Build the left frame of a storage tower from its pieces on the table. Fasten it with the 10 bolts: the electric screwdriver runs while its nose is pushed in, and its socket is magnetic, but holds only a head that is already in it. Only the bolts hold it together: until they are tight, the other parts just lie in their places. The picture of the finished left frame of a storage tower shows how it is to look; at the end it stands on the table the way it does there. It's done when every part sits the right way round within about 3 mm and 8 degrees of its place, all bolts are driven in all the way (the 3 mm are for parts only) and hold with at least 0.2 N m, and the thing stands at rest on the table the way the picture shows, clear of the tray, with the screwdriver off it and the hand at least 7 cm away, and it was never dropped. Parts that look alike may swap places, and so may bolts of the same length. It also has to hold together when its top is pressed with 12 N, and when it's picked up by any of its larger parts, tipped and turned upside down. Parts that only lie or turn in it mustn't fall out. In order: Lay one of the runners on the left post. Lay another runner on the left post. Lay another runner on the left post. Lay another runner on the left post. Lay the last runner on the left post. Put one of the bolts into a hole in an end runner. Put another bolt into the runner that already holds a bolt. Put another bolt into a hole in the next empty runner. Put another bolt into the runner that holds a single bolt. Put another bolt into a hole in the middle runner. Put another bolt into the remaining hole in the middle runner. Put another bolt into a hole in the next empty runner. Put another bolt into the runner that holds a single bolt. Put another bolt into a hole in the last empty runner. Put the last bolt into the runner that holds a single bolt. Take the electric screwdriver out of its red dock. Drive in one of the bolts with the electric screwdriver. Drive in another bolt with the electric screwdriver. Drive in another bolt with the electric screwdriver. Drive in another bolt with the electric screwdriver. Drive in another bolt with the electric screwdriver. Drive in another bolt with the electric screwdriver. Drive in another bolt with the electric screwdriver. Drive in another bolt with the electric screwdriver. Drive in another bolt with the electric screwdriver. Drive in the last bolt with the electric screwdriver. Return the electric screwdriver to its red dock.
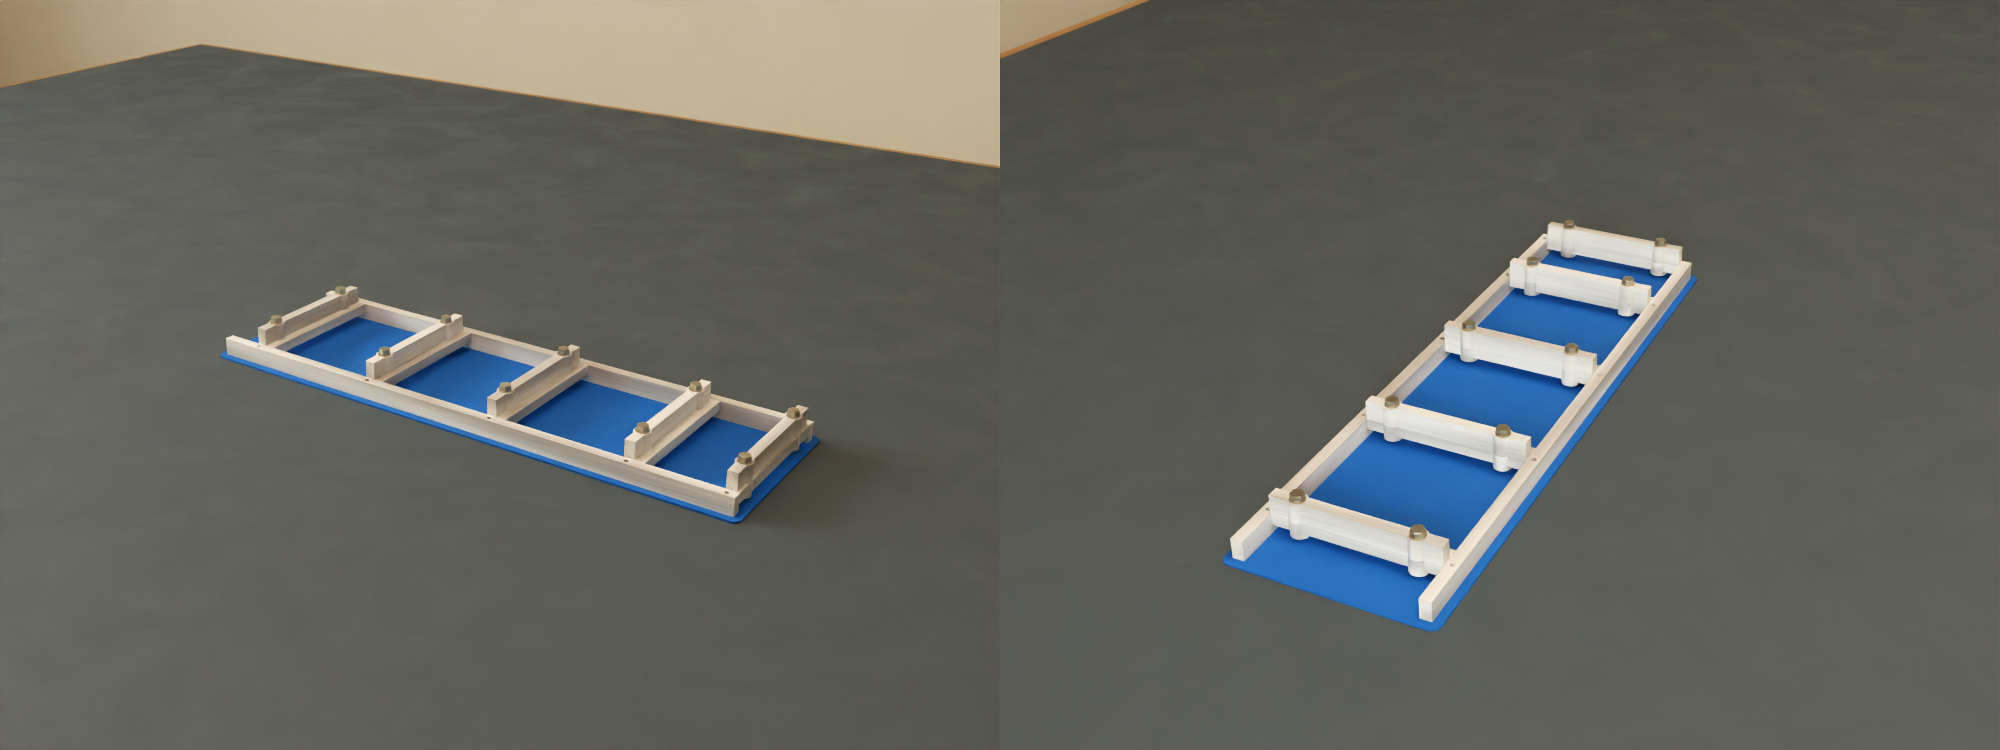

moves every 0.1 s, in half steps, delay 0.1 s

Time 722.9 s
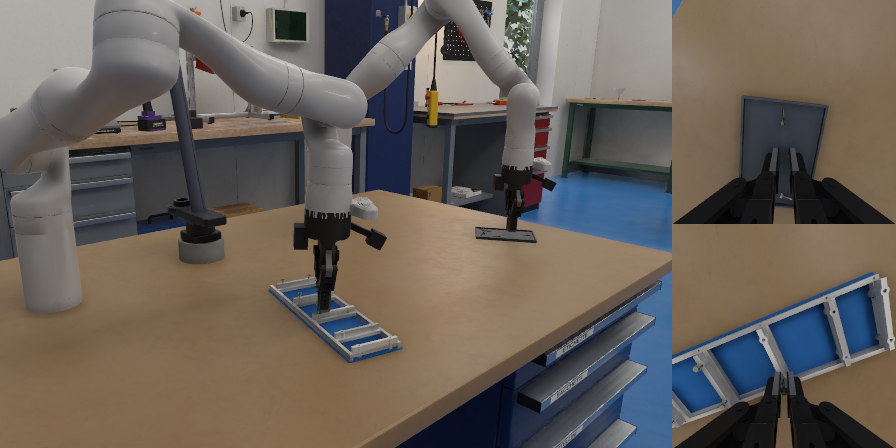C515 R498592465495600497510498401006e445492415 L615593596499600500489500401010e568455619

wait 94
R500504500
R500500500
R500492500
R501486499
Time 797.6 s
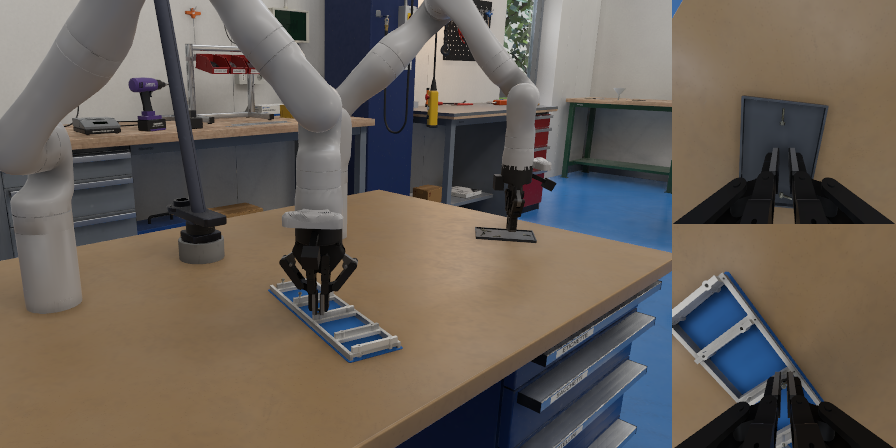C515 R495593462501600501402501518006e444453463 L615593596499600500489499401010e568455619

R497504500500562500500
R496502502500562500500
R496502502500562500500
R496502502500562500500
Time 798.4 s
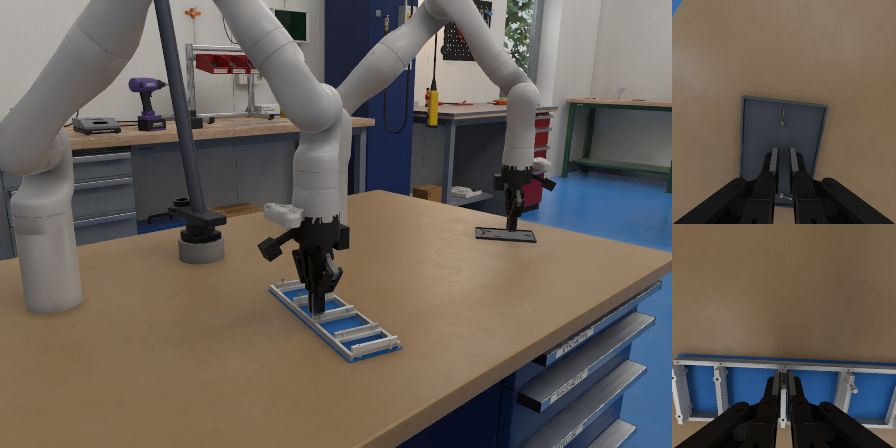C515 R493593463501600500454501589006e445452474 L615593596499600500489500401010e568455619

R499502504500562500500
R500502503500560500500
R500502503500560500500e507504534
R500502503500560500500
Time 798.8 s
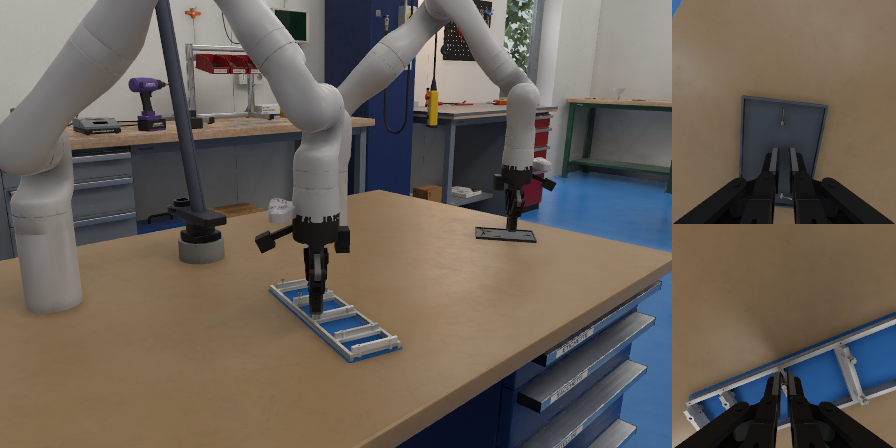C515 R493593464501600499497501600006e446452479 L615593596499600500489500401010e568455619

R500502503500560500500
R500502503500560500500
R502502504500560500500
R502504504500560500500
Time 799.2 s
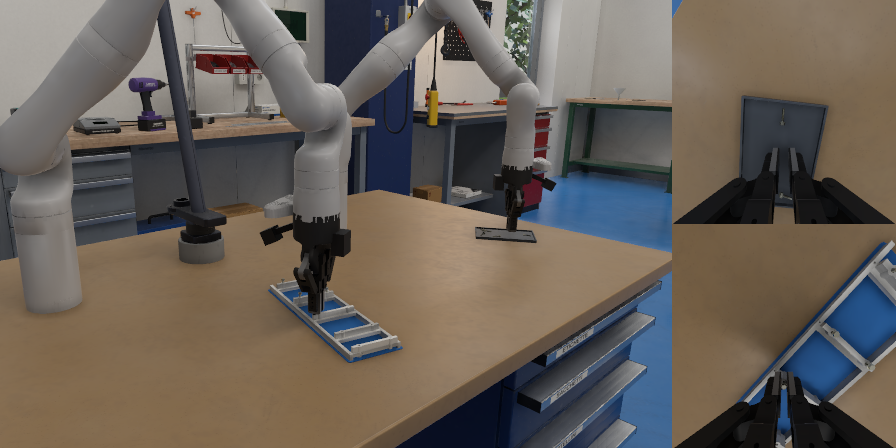C515 R493593466500600499541500591006e447453485 L615593596499600500489500401010e568455619

R503504503499560499500
R503502503499560499500
R503502503500562500500
R503502503500562500500
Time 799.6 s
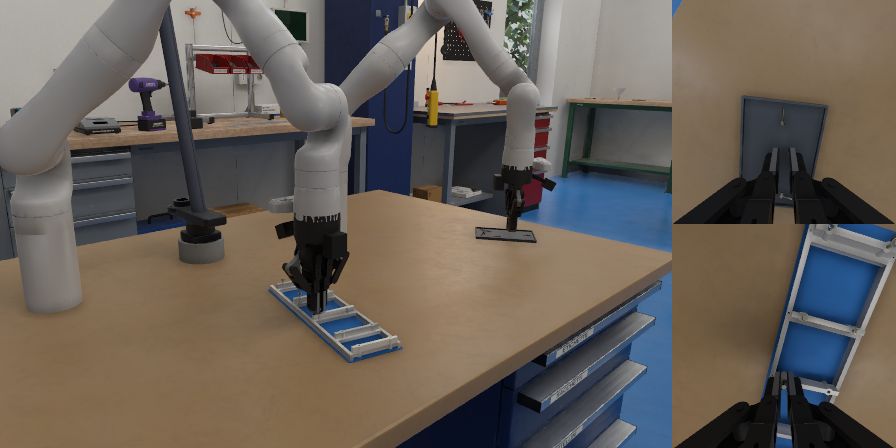C515 R494593467500600499577500564006e448454491 L615593596499600500489500401010e568455619

R504502501499560501500e510514536
R504502501500560500500
R504502501499560499500
R504502501499560499500
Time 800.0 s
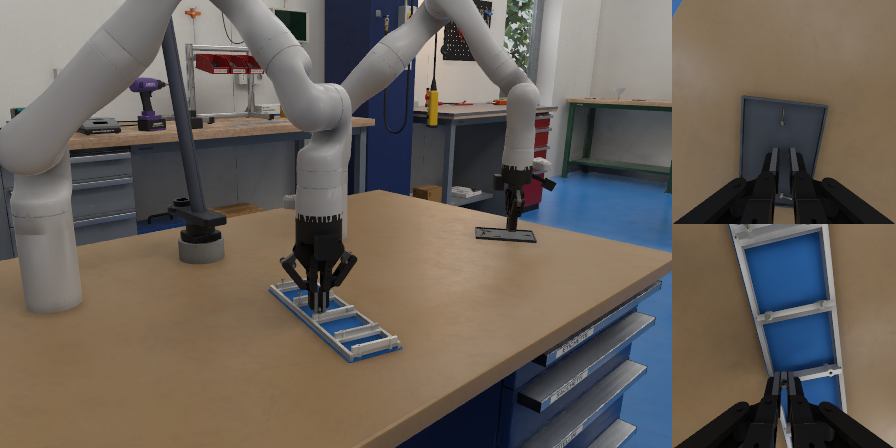C515 R495593467500600500597501523006e450457497 L615593596499600500489500401010e568455619

R504502501499560501500
R504502501500560500500
R504500501500560500500
R504500501500560500500
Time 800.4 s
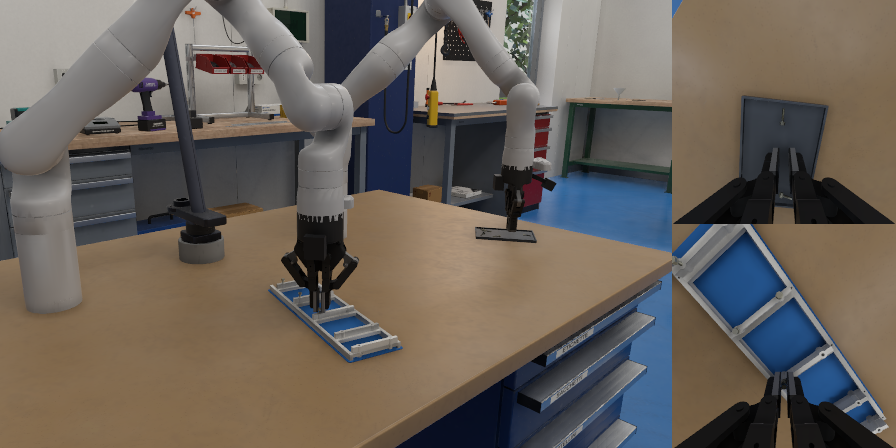C515 R496593467499600500598501478006e451459502 L615593596499600500489500401010e568455619

R504500501500560500500
R504500501500560500500e509520531
R506500500499560501500
R504502498499560501500
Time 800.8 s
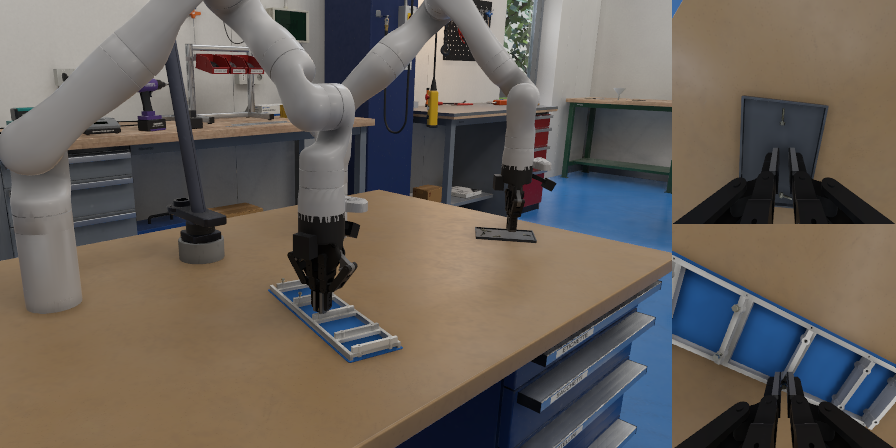C515 R497593467499600500578501437006e453462508 L615593596499600500489500401010e568455619

R504502498500560500500
R504502498500560500500
R503502497499560499500
R503502497499560499500
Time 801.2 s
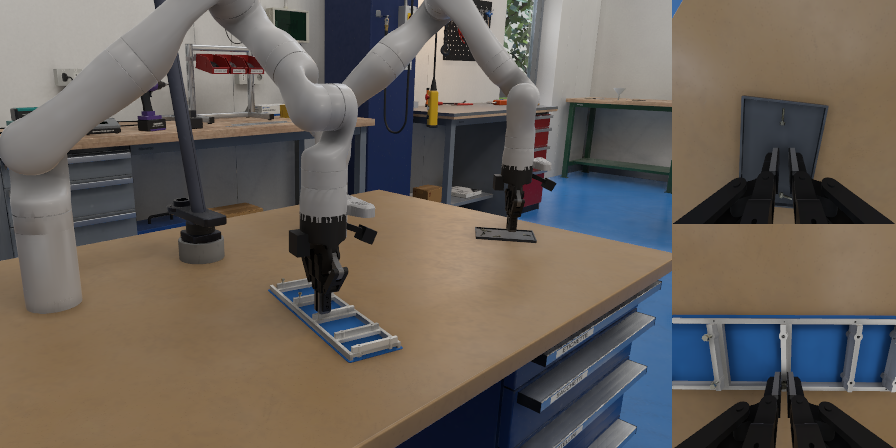C515 R498593466499600501543501409006e455466512 L615593596499600500489500401010e568455619

R503502497500560500500
R503500497500558500500
R503500497500556500500e509522520
R501500496500556500500
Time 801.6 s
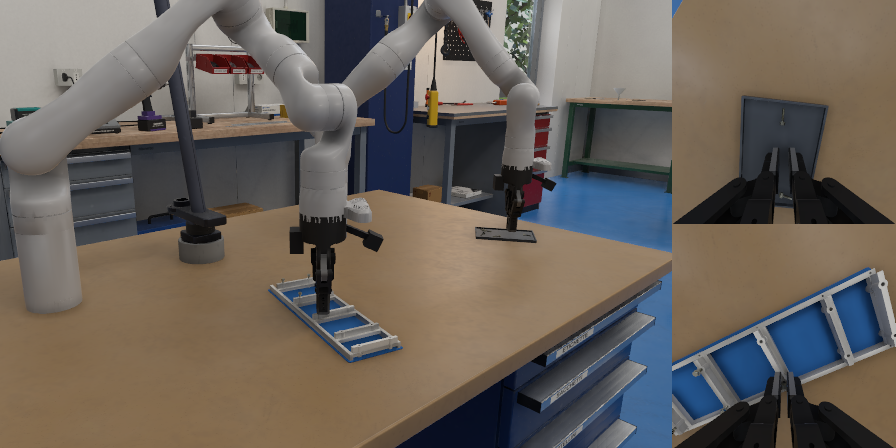C515 R498593464499600501499501400006e456470516 L615593596499600500489500401010e568455619

R501500496500554500500
R501500496500546500500
R503500497500532500500
R501500499500516500500
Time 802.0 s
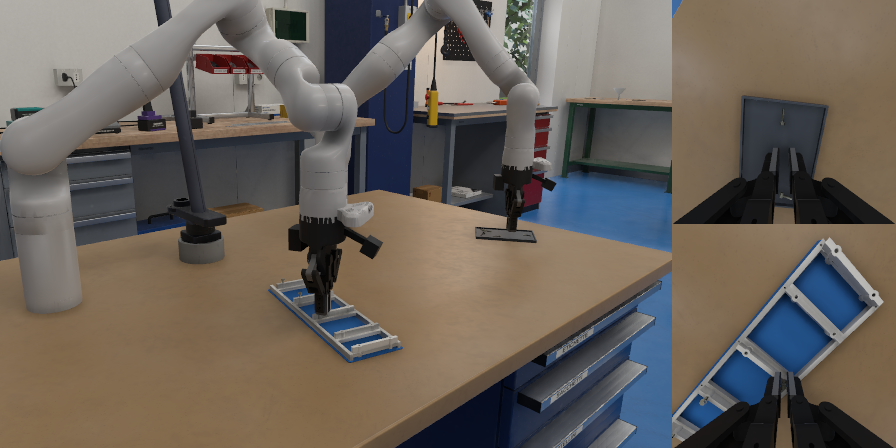C515 R498593464500600501464501407006e457473519 L615593596499600500489500401010e568455619

hold
R501500499500500500500
hold
hold
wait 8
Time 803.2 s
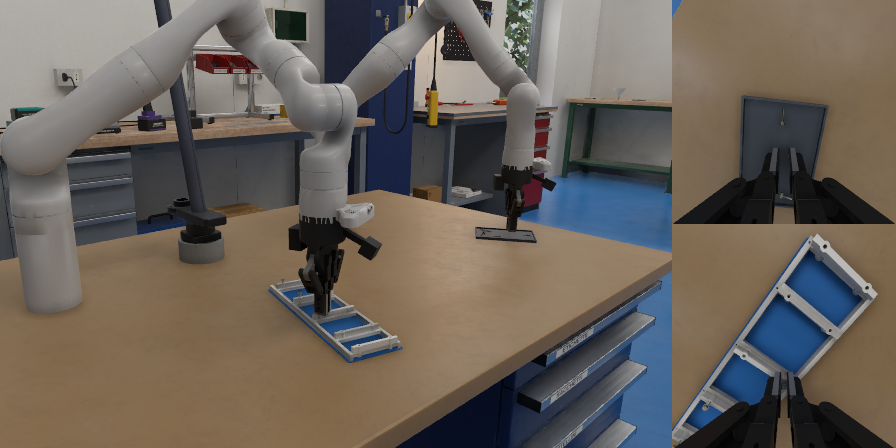C515 R498593463500600501459501409006e457474520 L615593596499600500489500401010e568455619

hold
hold
hold
hold
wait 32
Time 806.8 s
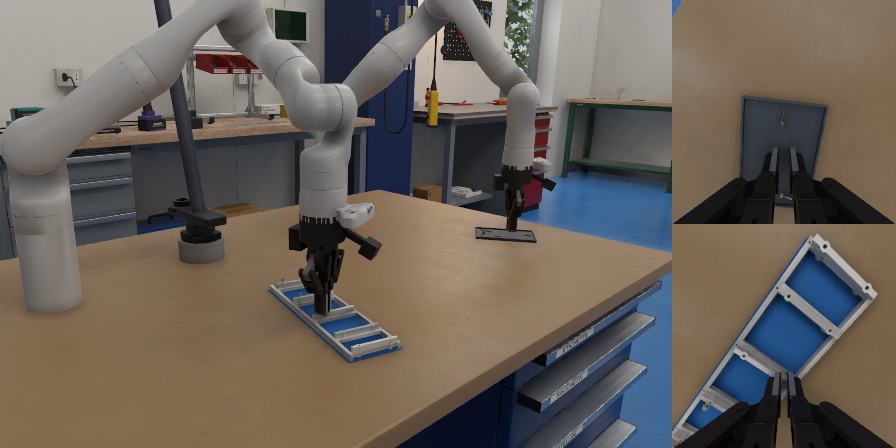C515 R498593463500600501459501409006e457474520 L615593596499600500489500401010e568455619

hold
hold
hold
hold
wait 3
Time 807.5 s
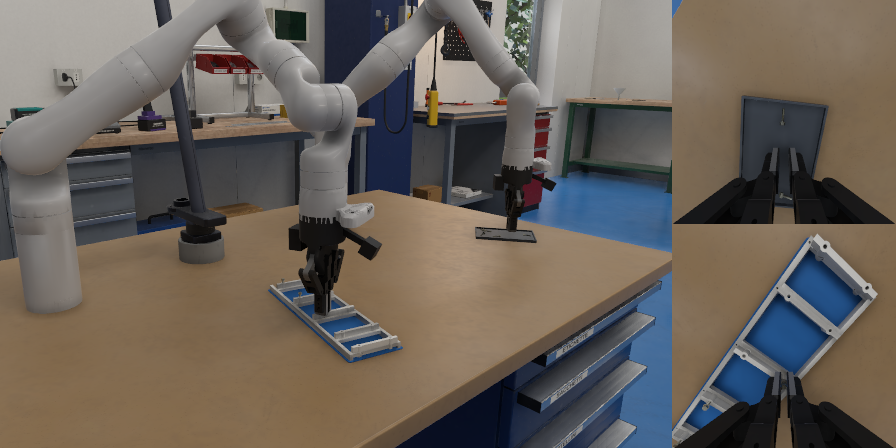C515 R498593463500600501459501409006e457474520 L615593596499600500489500401010e568455619

hold
hold
hold
hold
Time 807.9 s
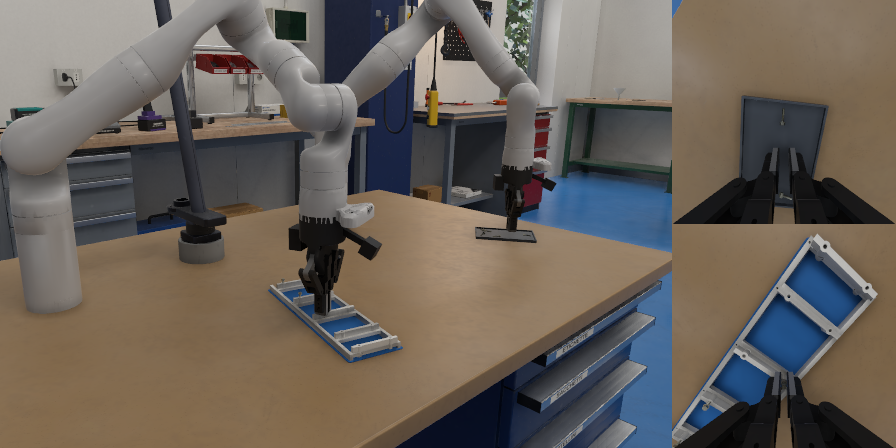C515 R498593463500600501459501409006e457474520 L615593596499600500489500401010e568455619

hold
hold
hold
hold
hold
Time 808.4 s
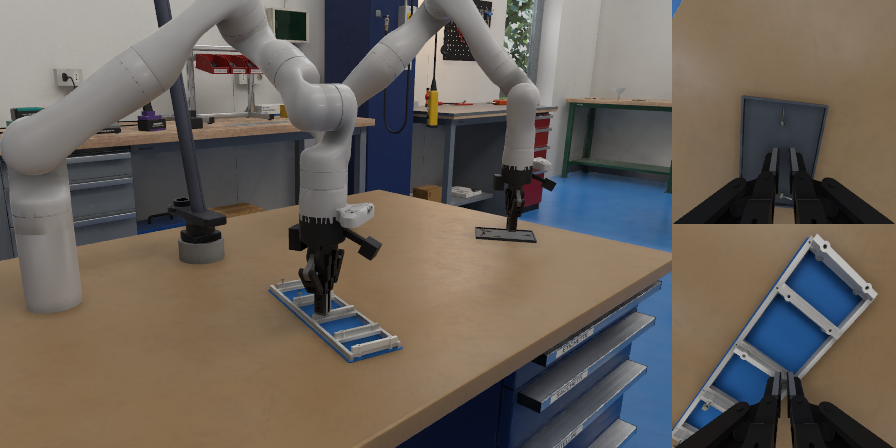C515 R498593463500600501459501409006e457474520 L615593596499600500489500401010e568455619

hold
hold
hold
hold
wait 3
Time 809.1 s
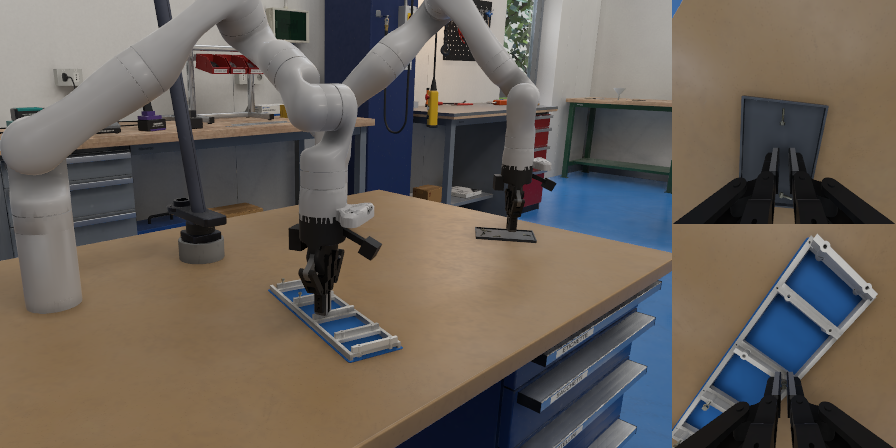C515 R498593463500600502459501409006e457474520 L615593596499600500489500401010e568455619

hold
hold
hold
hold
hold
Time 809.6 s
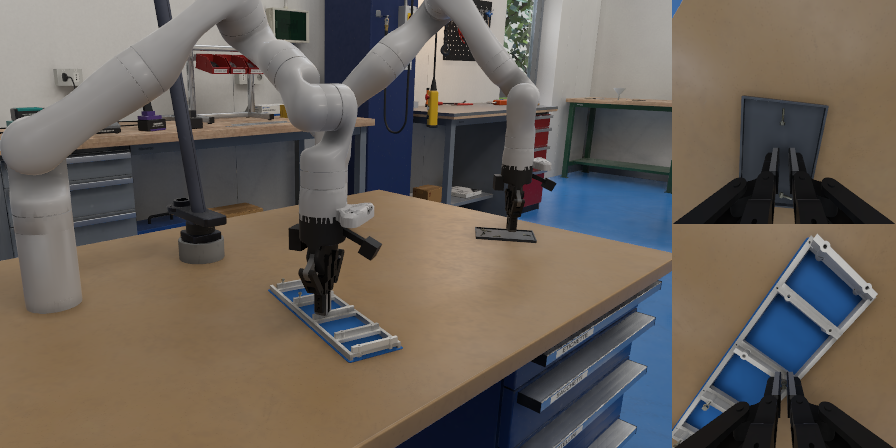C515 R498593463500600502459501409006e457474520 L615593596499600500489500401010e568455619

hold
hold
hold
hold
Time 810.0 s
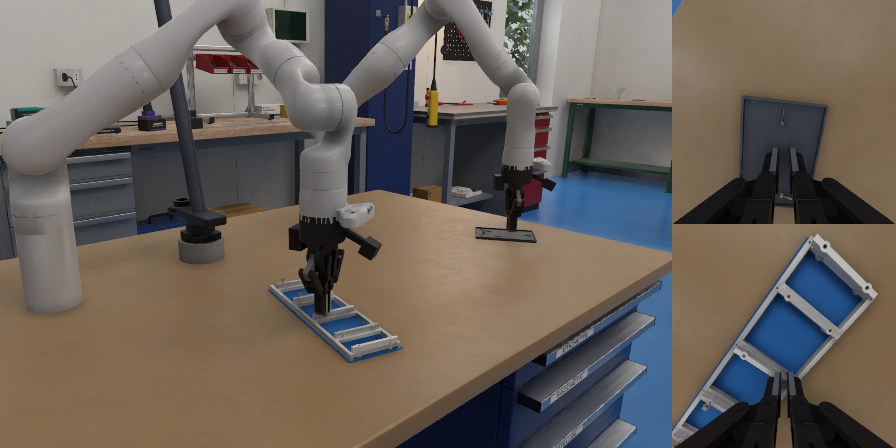C515 R498593463500600502459501409006e457474520 L615593596499600500489500401010e568455619

hold
hold
hold
hold
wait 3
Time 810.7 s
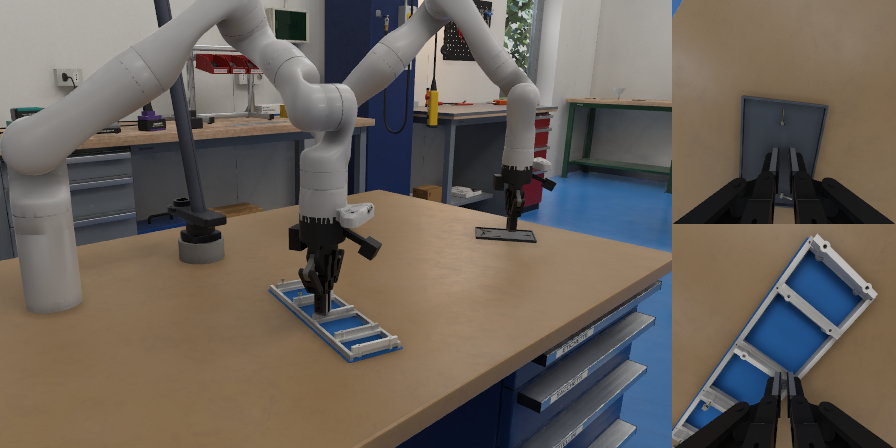C515 R498593463500600502459501409006e457474520 L615593596499600500489500401010e568455619

hold
hold
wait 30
R501500499500500500514
R501500499500500500508
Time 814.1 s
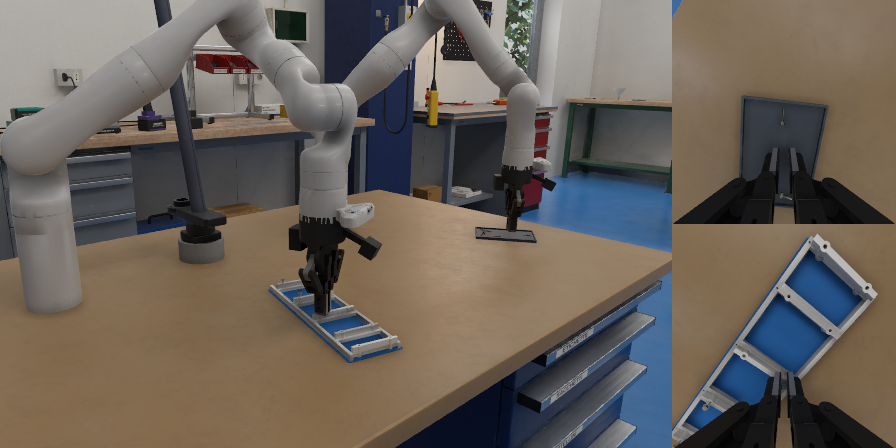C515 R498593463500600502459501409006e457474520 L615593596499600500489500401010e568455619

hold
hold
R499498499 L499498501
R499494499 L496490504
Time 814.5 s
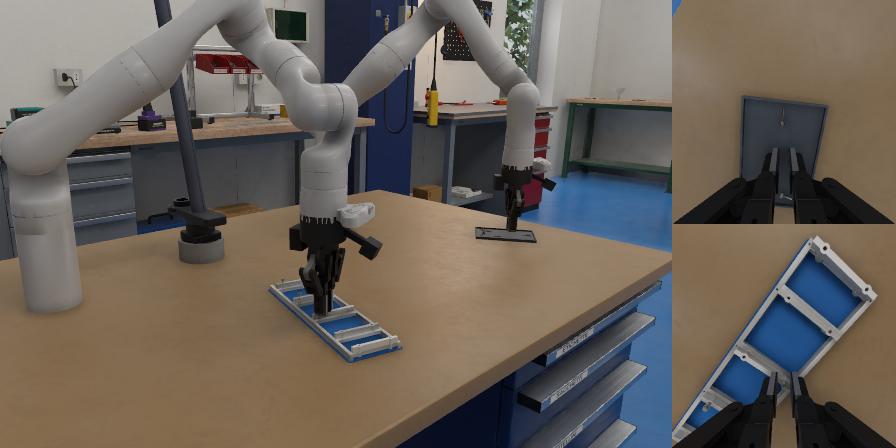C515 R498593463500600501459501409014e457474520 L615593596499600500489500401010e568455619

R500490500 L490484510500502500500
R497484500500498500500 L481480520e474486528
R493480499500492500500 L471484525500504500500
R487476496500486500500 L470492529e471490536
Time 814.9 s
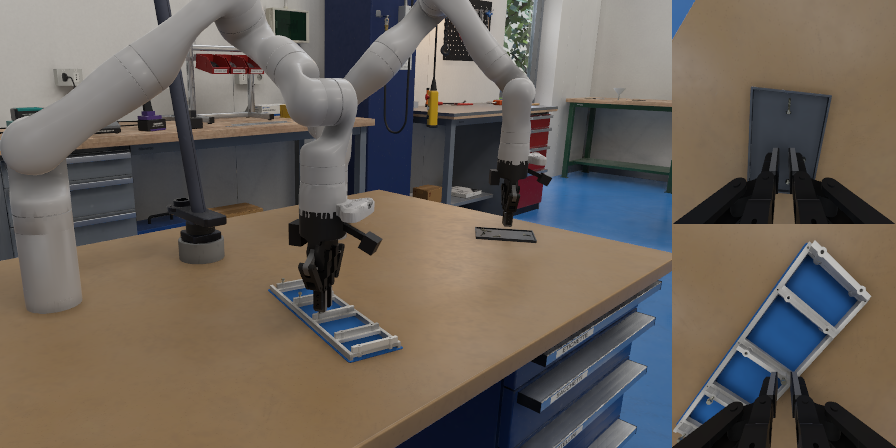C515 R498590463500600501461501408014e457473520 L612590599499600500488500401010e565453622

R480476495499478501500 L472502523500504500500
R473476494500470500500 L482516519e495510531
R463480490500462500500 L492520506
R456482486500456500500e464442463 L496520504
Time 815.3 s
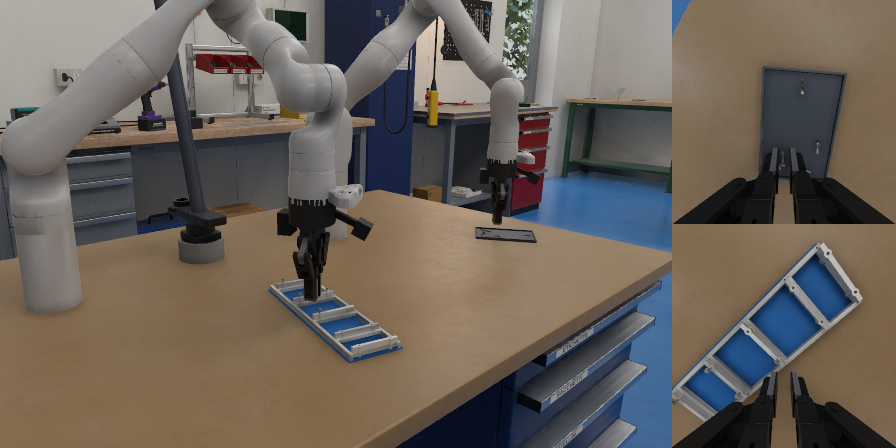C515 R493585462500600501478501402014e453467518 L607591603499600500485500401010e561453628

R449484487499450501500e453426442 L499512501
R446484485499446501500e444422425
R444486486500444500500e441428420
R447482486500444500500
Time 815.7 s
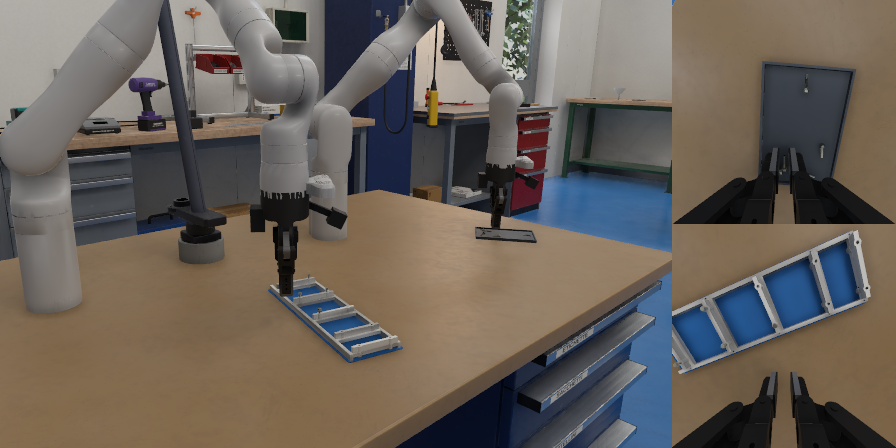C515 R482582459499600501516501401014e443453507 L607594603499600500485500401010e563454629

R447482486500444500500e449454455
R447484486500444500500
R446486485499444501500 L499500501
R444488486499444501500
